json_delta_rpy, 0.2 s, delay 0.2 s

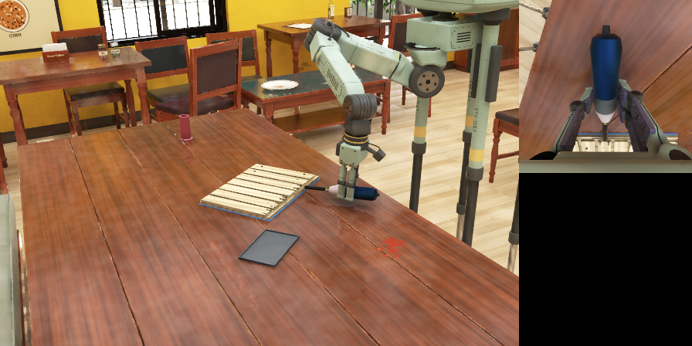R 634 202 39, 6 -9 -99, 82 57 0, 37. Base. Camera 1398 1373 690, -36 -85 -39, -91 41 -5

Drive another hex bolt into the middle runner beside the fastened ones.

{"arm": {"position": {"x": -0.7, "y": -8.4, "z": -1.2}, "grip": 0.16}}
